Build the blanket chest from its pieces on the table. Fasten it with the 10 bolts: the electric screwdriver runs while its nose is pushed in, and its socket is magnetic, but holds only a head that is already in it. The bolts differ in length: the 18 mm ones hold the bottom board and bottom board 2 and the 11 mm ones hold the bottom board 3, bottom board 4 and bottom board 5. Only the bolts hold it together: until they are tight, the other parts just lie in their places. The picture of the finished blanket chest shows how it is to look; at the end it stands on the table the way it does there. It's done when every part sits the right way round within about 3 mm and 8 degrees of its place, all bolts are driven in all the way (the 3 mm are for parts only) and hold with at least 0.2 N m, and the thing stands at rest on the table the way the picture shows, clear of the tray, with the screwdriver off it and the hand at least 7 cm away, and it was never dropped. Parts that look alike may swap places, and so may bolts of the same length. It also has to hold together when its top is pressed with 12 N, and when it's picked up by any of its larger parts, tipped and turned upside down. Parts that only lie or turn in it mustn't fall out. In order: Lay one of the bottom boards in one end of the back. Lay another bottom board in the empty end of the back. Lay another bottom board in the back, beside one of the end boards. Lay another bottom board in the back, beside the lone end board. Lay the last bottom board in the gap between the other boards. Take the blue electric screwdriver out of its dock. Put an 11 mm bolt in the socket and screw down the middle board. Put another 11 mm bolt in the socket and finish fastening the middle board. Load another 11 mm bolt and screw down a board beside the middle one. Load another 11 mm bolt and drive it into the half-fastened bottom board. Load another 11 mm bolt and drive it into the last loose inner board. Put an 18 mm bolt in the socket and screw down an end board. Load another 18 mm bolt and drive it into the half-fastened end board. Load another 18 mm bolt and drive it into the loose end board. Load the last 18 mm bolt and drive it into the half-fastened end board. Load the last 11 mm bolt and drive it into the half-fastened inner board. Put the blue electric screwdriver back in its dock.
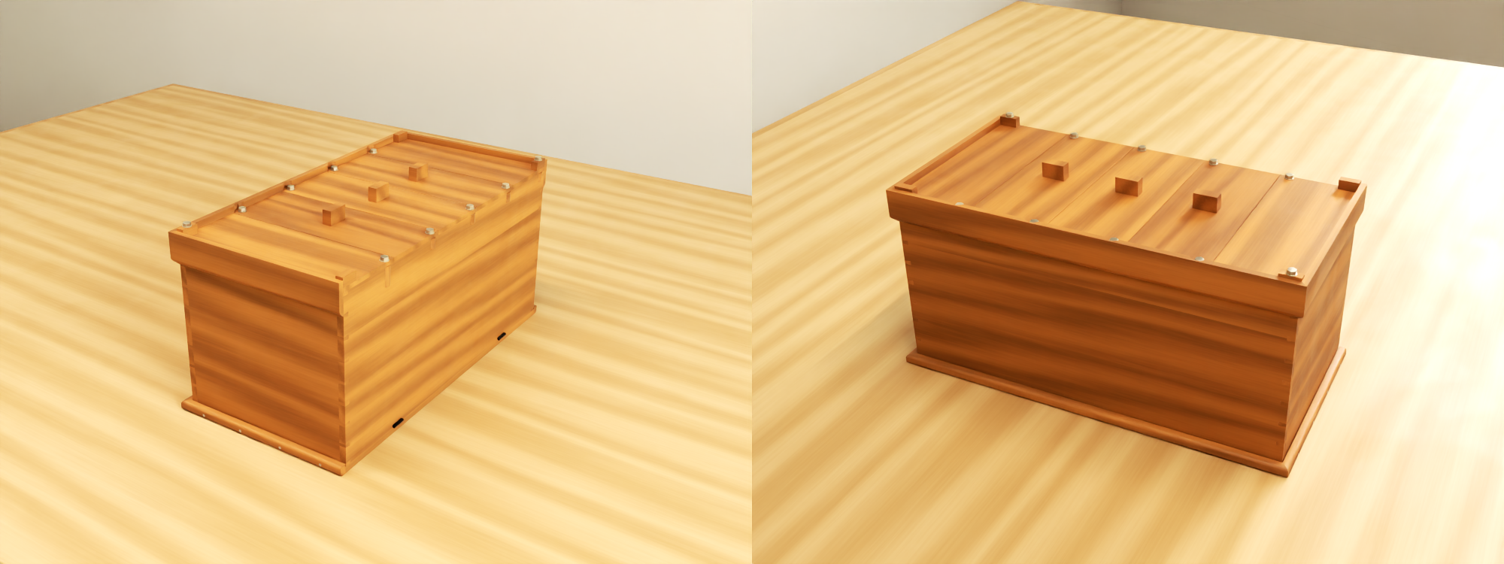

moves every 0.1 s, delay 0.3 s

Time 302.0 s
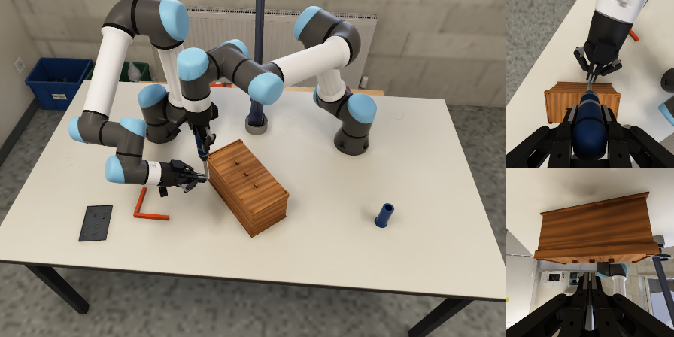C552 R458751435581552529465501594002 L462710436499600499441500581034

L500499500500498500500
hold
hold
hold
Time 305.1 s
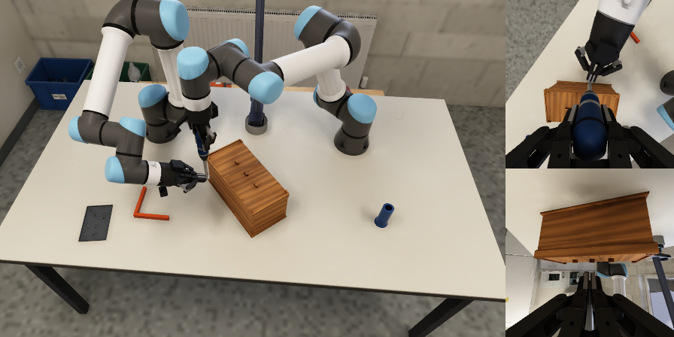C552 R458751435580552529465501594002 L462709436499600499438500578034

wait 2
L501500500
hold
L501500500
L501500501
L501501501
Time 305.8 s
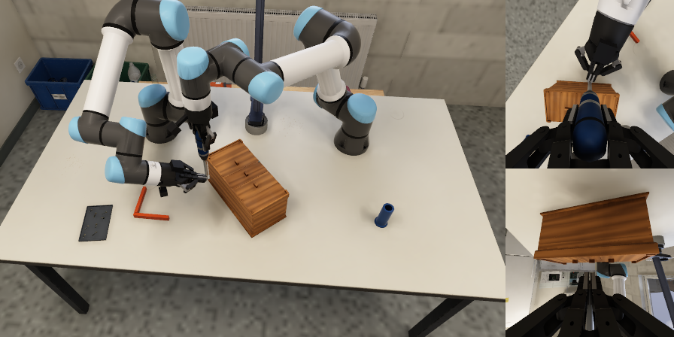C552 R458751435580552529465501594002 L463709436499600499438500578034

L500501501500499500500
L499501500500496500500
L499500499500494500500
L499500499500493500500
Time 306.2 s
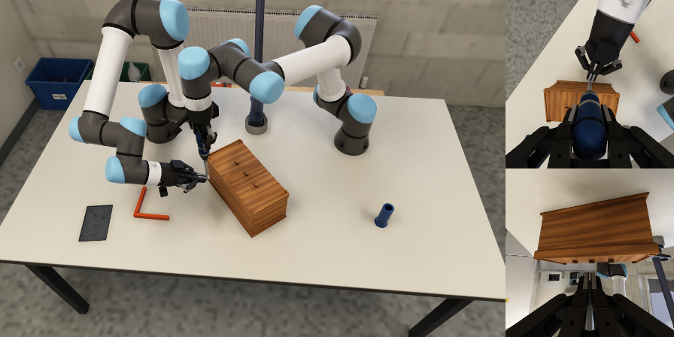C552 R459751435580552529465501594002 L463709437498600499438500578034

hold
L500500500500503500500
L500500500500509500500
L500501500500510500500
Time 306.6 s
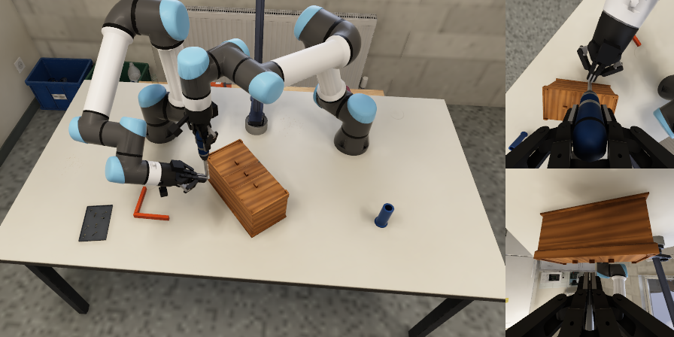C552 R459751435580552529465501594002 L463709436499600499431500573034

L500501500500509500500
L500499500500508500500
L500499500501505500500
L500499500501501500500
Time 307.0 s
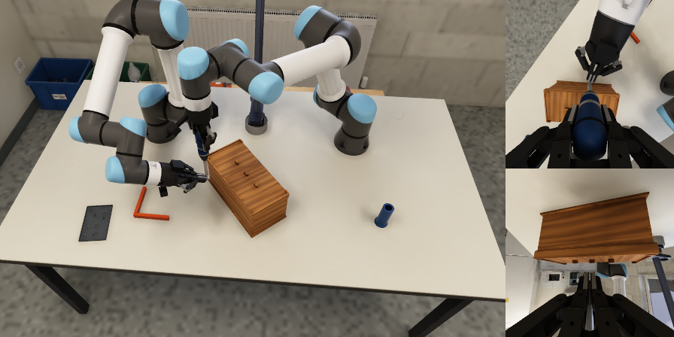C552 R459751435580552529465501594002 L463710436498600499440500580034

L500499501500497500500
L500499501
L500499500501498500500
hold
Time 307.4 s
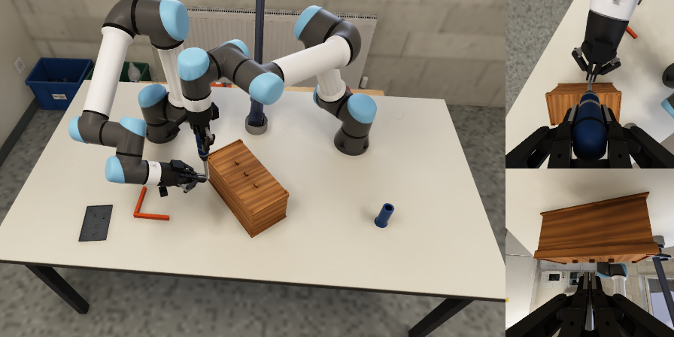C552 R458751435580552529465501594002 L463710436498600499444500583034

L500498500
hold
hold
hold
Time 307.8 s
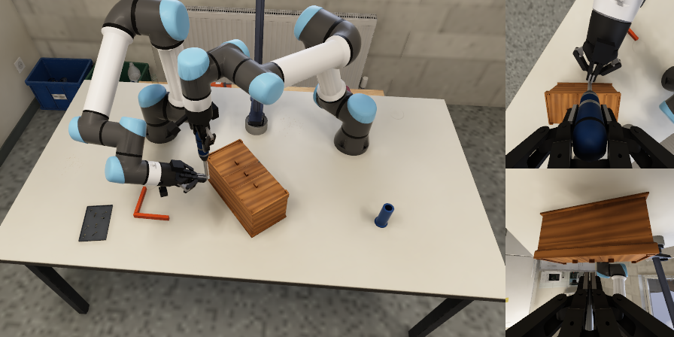C552 R459750435580552529465501594002 L463710436498600499442500581034

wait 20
R500501500500500500514 L500499501
L501500501
R499500499
R495500498500500500489
R488501496
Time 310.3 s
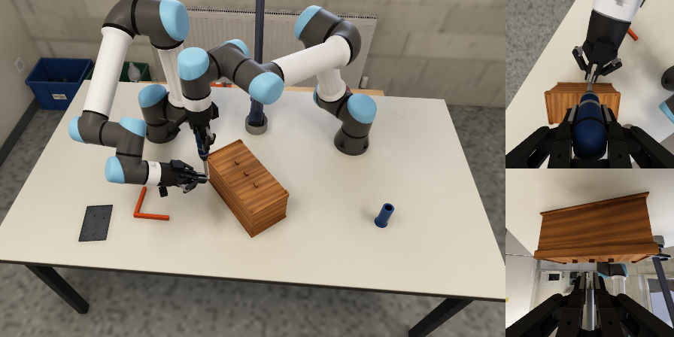C552 R458751435581552529465501594019 L463710437498600499442499582034

R479503493500500501500 L500498500
R470506492499501504500 L501496500
R462511493497503509500 L502493500500498500500
R459515494495505513500 L505493500500496500500
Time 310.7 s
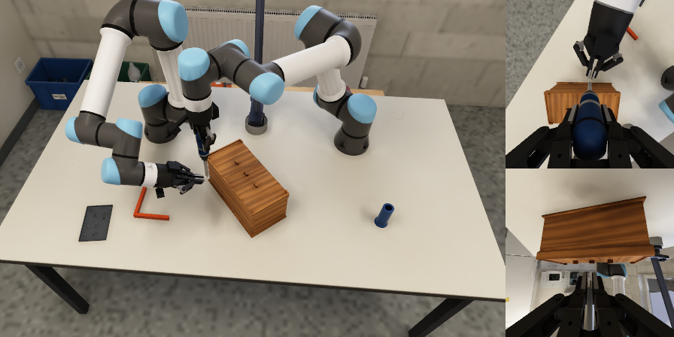C552 R455751433580552529465501594007 L463710436498600500442499582034

R459519496495506515500 L508497499500494500500
R462519498495506517500 L512503498500492500500
R464518498496507518500 L515506499500490499500
R464517497496507518500 L517507499499488499500
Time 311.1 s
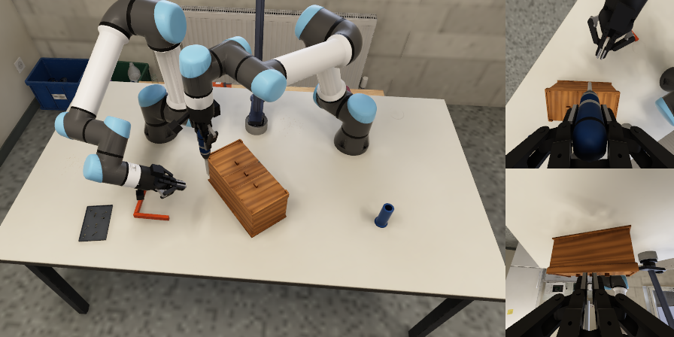C552 R436757430573566521471502596007 L465708436498600500438499578034

R463517497496506517500 L519508499499487500500
R462517497496506518500 L520509499500486500500
R461519497497507518500 L519509498500487500500
R462519498497507518500 L517509498500489500500
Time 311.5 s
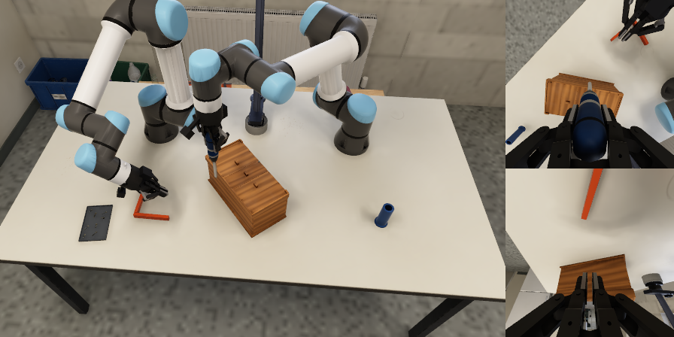C552 R420765429556582510480501598007 L472711436499600499425500566034

R463517499498506519500 L515507499500490500500
R465515499498506519500 L512505500500491500500
R466516499498506518500 L510504500500493499500
R466517500499507518500 L507504499500496499500
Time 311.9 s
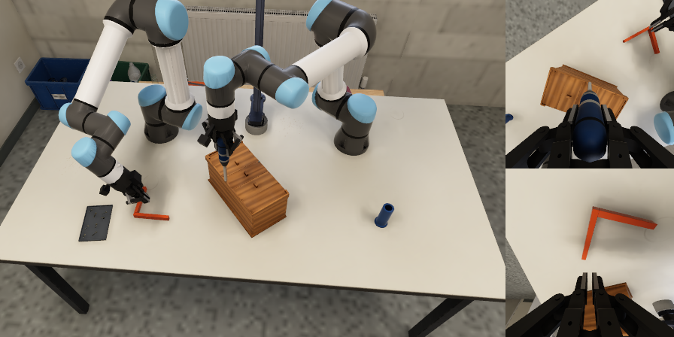C552 R405772428537593503489501599007 L479715435499600499415499553034

R465517499500507518500 L503502499500498500500
R464517498500506518500 L501501500
R464517499500506518500 L501500500500499500500
R463518499500506519500 L500500500
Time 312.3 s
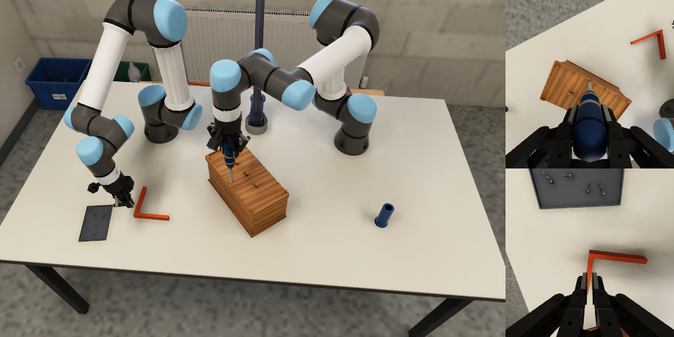C552 R388780427510600499499501600007 L483718435499600499411500545034

R463518498501506518500
R465517498501506517500
R470515499501506515500
R476512500501504512500
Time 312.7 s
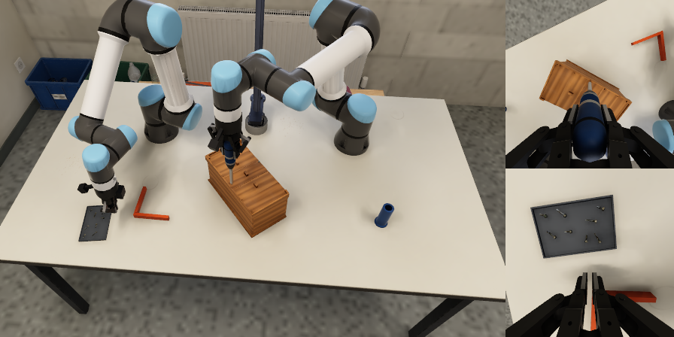C552 R372788426484599501508501600007 L483718435499600499410500544034

R484507499501502509500
R490503499501501506500
R496501500500501503500
hold
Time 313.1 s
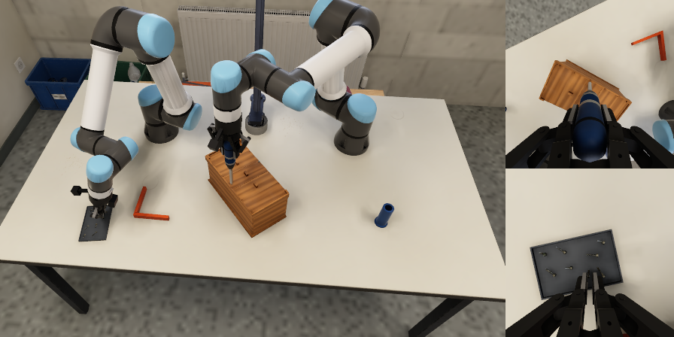C552 R361793426468595504515501599007 L483718435499600499410500544034

hold
hold
hold
hold
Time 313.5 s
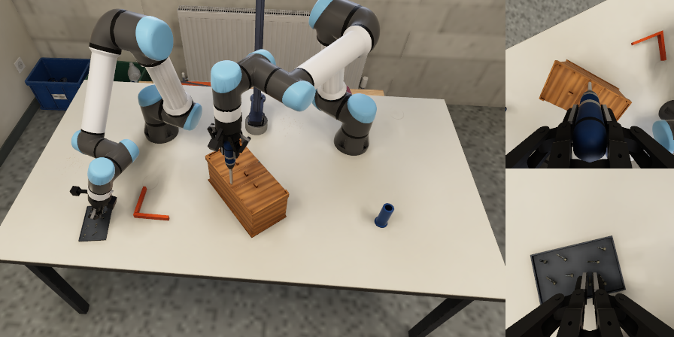C552 R360793426466594504515501599007 L483718435499600499410500544034

hold
hold
hold
hold
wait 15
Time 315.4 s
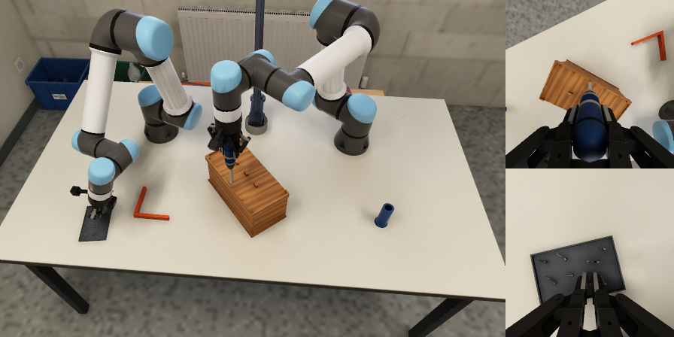C552 R360793426466594504515501599007 L483718435499600499410500544034

hold
hold
hold
hold
hold
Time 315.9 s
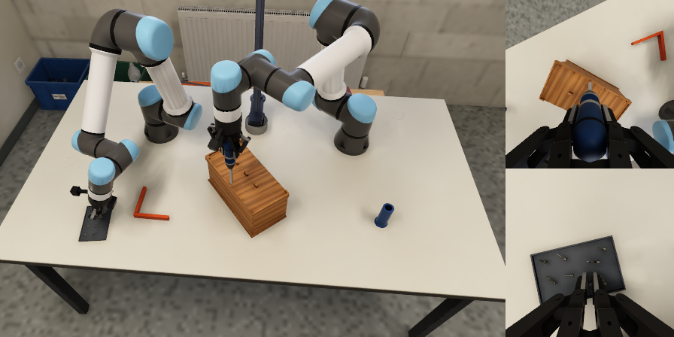C552 R360793426466594504515501599007 L483718435499600499410500544034

hold
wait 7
R500501500 L500502500
R499503500 L500505501
R499503500 L501506501
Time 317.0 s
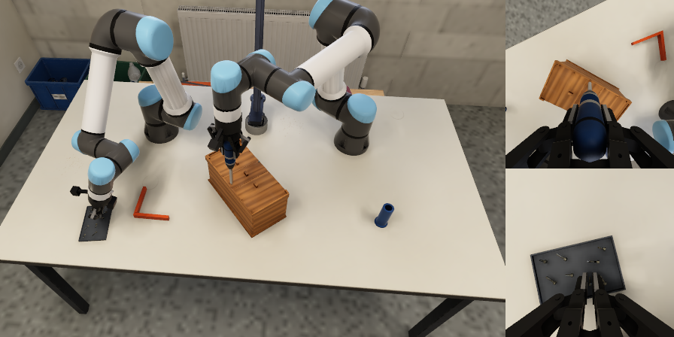C552 R360793426466594504515501599007 L483718435499600499410500544034

R499503500 L501505500
R500503500 L500504500
R500503501 L500504501
R500502500 L500503501
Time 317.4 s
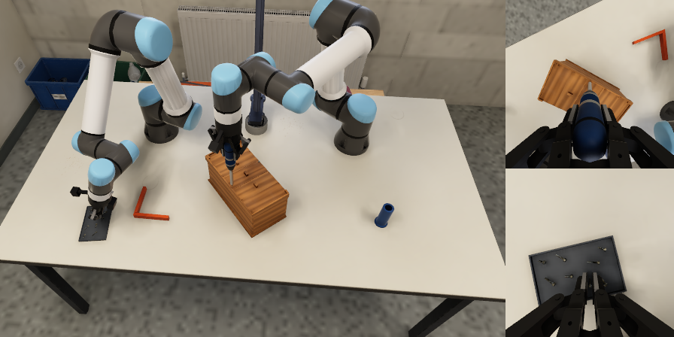C552 R360794426466594504515501599007 L483720435499600499410500544034

R500501500 L500502500
R500502500 L500501500
R500502500 L501501500
R501502500 L500501500
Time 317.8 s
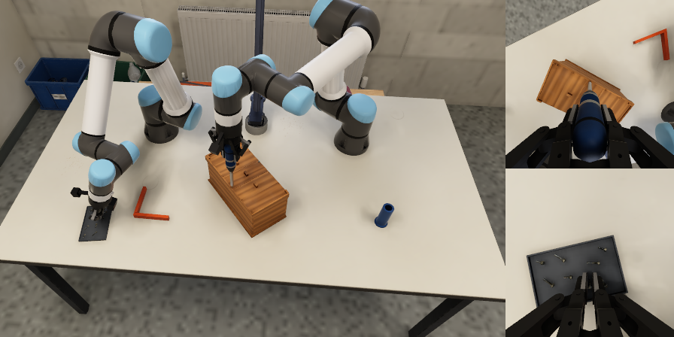C552 R360795426466594504515501599007 L483722435499600499410500544034

R501502500
R500503500 L500501500
R500503500 L501501499
R500502500
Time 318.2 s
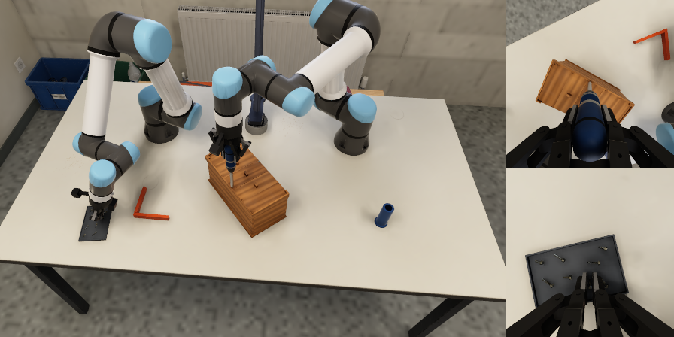C552 R360796426466594504515501599007 L483723435499600499410500544034

L500500499
L500501500
R499501500
L500501502
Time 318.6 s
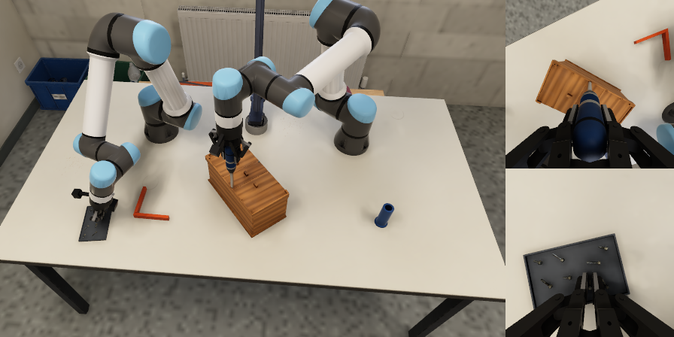C552 R360797426466594504515501599007 L483724435499600499410500544034

L499501502
hold
L499500500
L499499500
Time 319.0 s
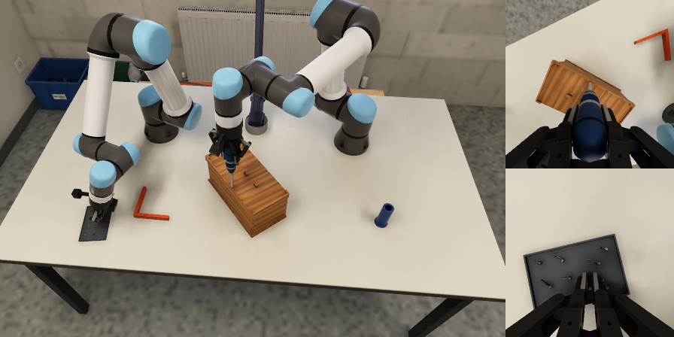C552 R360797426466594504515501599007 L483724436499600499410500544034

L500500499
hold
L500499500
hold
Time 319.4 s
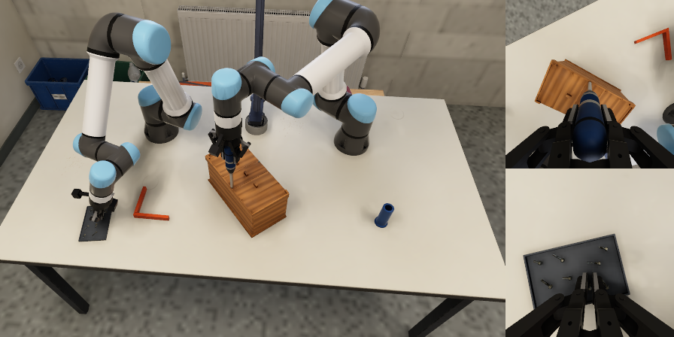C552 R360797426466594504515501599007 L483724435500600499410500544034

hold
hold
hold
hold
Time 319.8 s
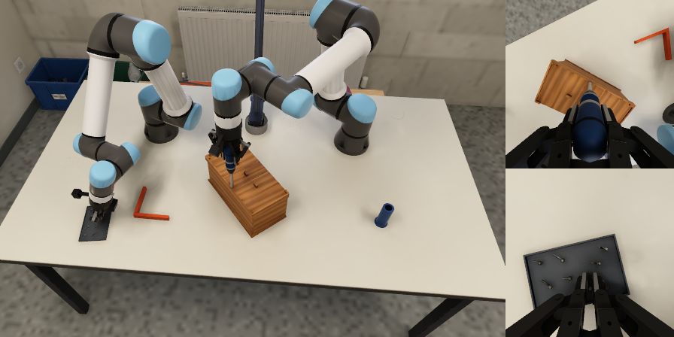C552 R360797426466594504515501599007 L483724435499600499410500544034

hold
hold
R500501500500500500493
hold
R500501500
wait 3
R500500500 L500500500
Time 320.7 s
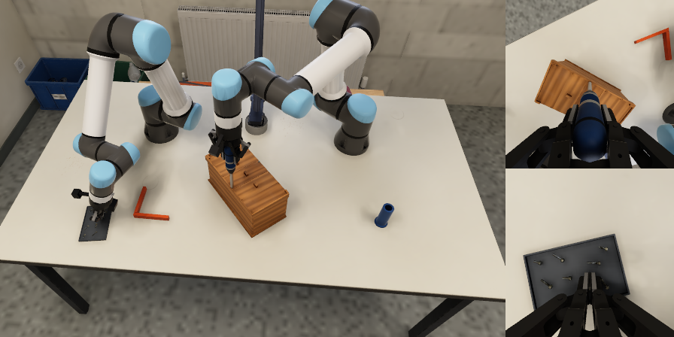C552 R360797426466594504515501599002 L483724435499600499410500544034

R500497500
R500492500 L500501500
R500489500
R500489500
R500492500
R500497500
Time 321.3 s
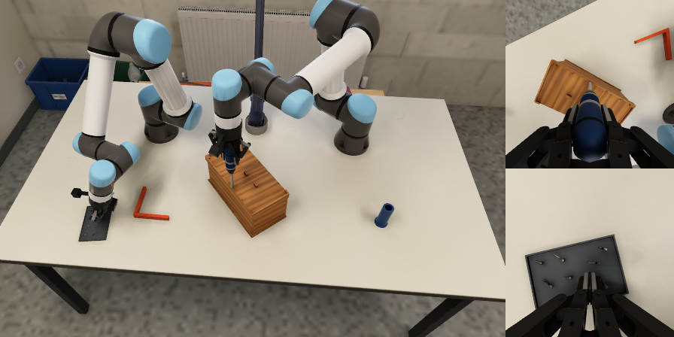C552 R360795426466594504515501599002 L483725435499600499410500544034

hold
hold
hold
hold
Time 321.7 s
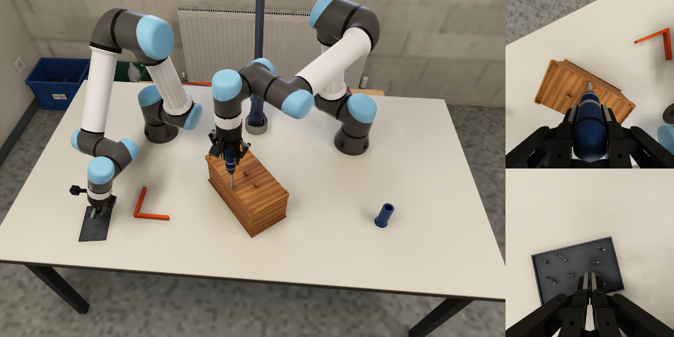C552 R360792426466594504515501599002 L483725435499600499410500544034

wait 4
L500500500
R502499500 L501502500
R505498501500500499500 L501503500
R508496502500499497500 L500504500
R511495503499498496500 L500505500
R515494505499498495500 L500505501
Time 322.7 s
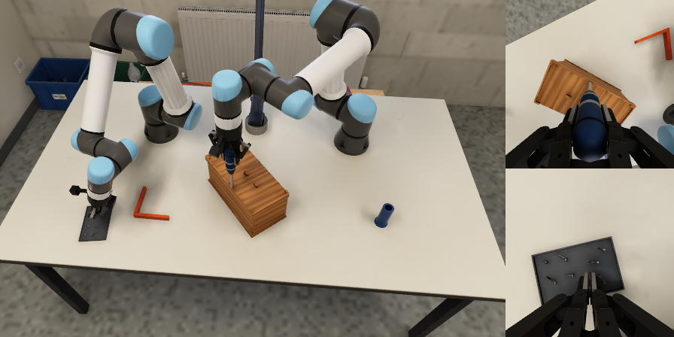C552 R360792426466594504515501599002 L483725435499600499410500544034

R519493506499498494500
R522493507499497493500
R525492508499497492500 L500505500
R529490509500496490500
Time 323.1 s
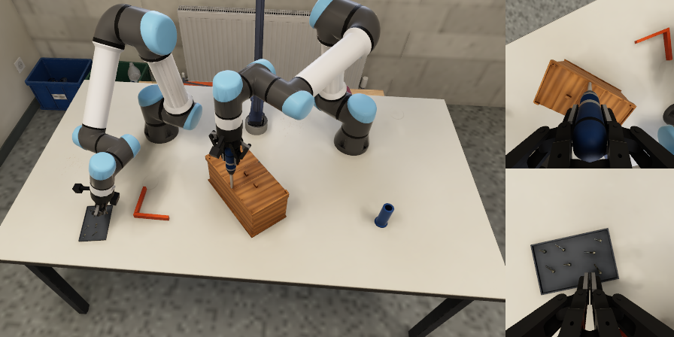C552 R366790428472596502513502599002 L483726436499600499410500544034

R532488510500496489500 L500504500
R534488512500496488500
R536488513499495488500
R537488513499495488500 L500504500
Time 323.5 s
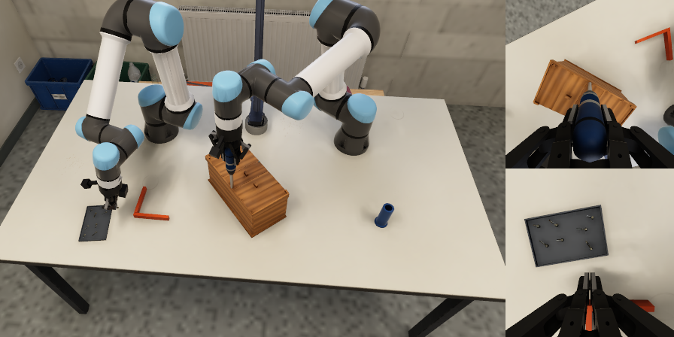C552 R378786432484599500507502600002 L483726436499600499410500544034

R537487513500496488500
R537487512501496488500
R537486511501495488500 L500504500
R535487510501495488500
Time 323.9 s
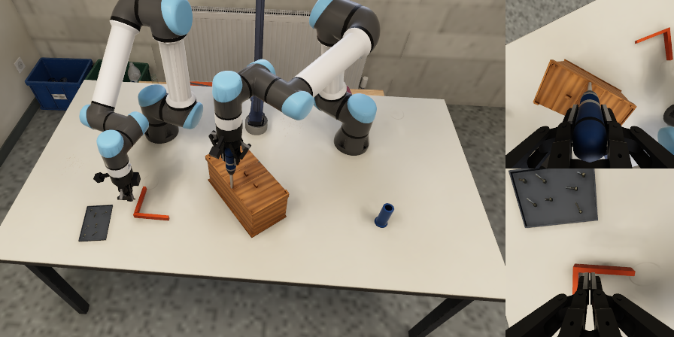C552 R393781438500600498501502600002 L483726435499600499410500544034

R536487510501495488500
R536488511501495488500
R537488512501495488500
R537487512502496488500 L500504500
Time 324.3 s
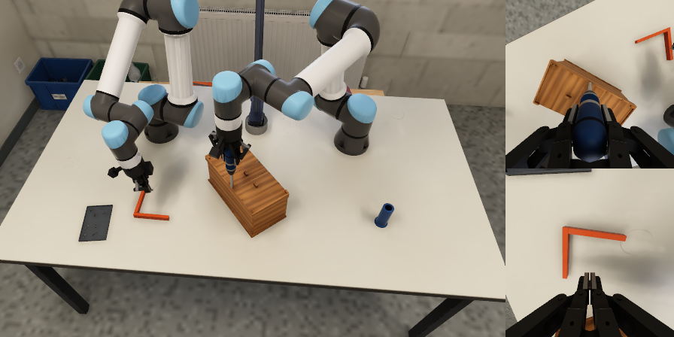C552 R409775443517599499494502600002 L483726435499600499410500544034

R538486511502496488500
R537487511502495488500 L500505500
R536487511502495488500
R535487511502495488500
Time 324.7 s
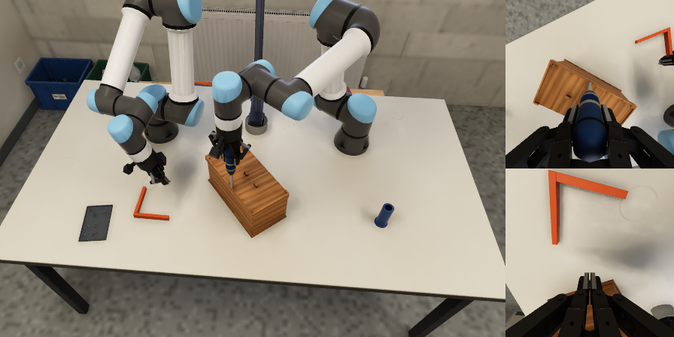C552 R425769448533594503488502599002 L483727435499600499410500544034

R534487510502495488500
R534487510503495488500
R535487510503496488500
R535488511503496488500 L501504500
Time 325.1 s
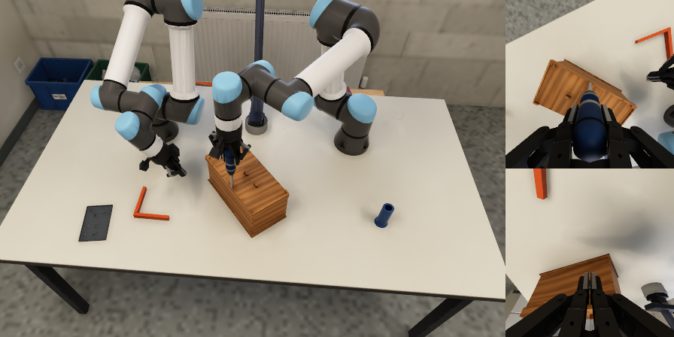C552 R441764453547588508480502598002 L483727435499600499410500544034

R535490512503495488500
R534493511503495488500
R533495511503496488500
R531496511503496489500
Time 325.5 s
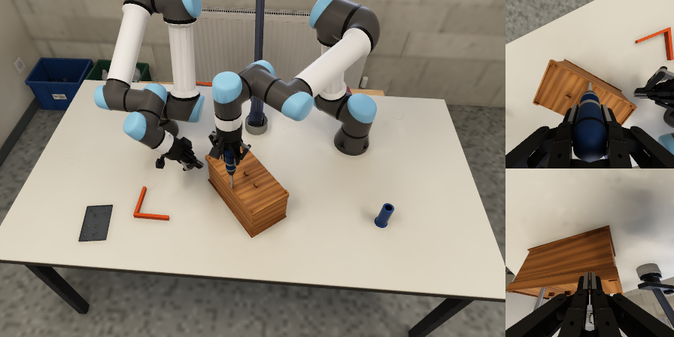C552 R456758458560578515474501597002 L483727435499600499410500544034

R528498510503496491500 L500504501
R523503508503497493500
R518506506502498494500
R510509504501499496500 L500504500
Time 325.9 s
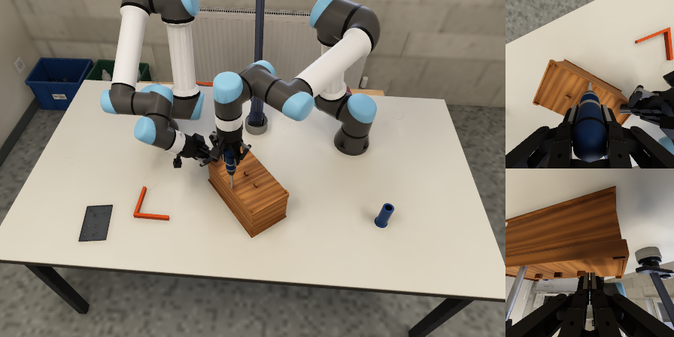C552 R470756463570568523468502595002 L483727435499600499410500544034

R504510502
R501509501
R500506500 L500504500
R500504500500500500500
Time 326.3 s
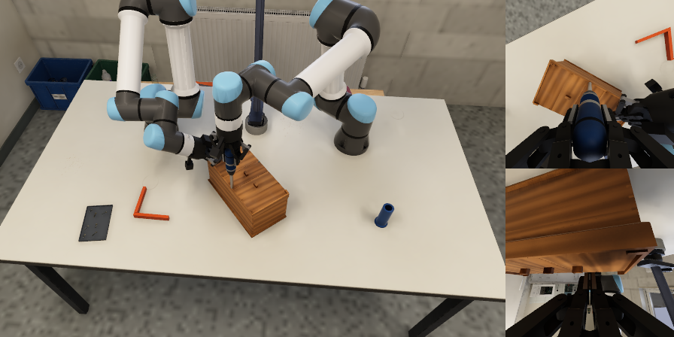C552 R477759466574562526465502594002 L483727435499600499410500544034

R500503500
L500506500
R500503500 L500507500
L500507500
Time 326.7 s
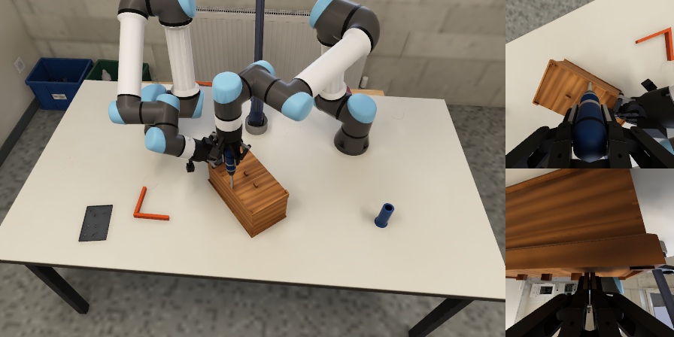C552 R477761466574562526465502594002 L483727435499600499410500544034

hold
hold
hold
hold
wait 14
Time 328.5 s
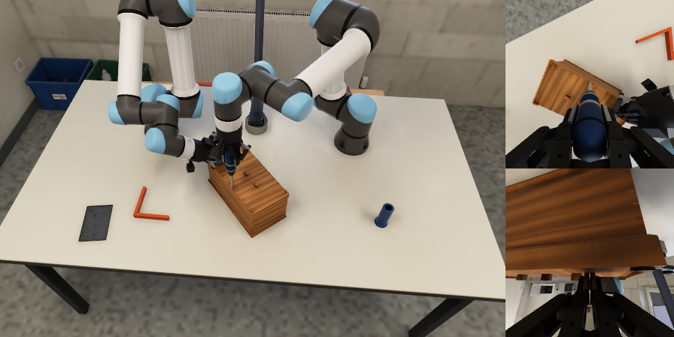C552 R477761466574561527465502594002 L483727435499600499410500544034

hold
hold
hold
hold
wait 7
